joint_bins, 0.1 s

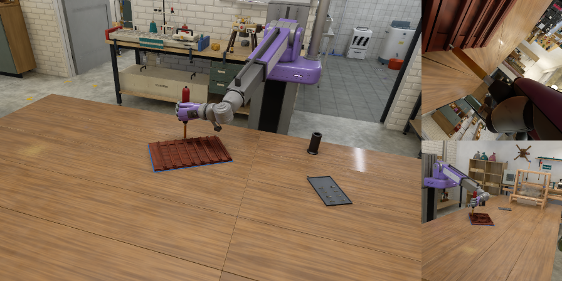R joints 14 72 178 -80 -87 11, 572 -359 140, -78 -62 -8, 63 -75 -20, 0, tips 36 64 103, 19 31 74, 5 29 74, -9 26 68, -20 28 66. Torso joints 655. Base. Camera 1623 38 663, -83 -20 -52, -27 96 5

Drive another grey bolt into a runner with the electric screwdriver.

128 128 128 128 128 128 0 128 128 128 128 128 128 128 128 128 128 128 128 128 128 128 128 128 128 128
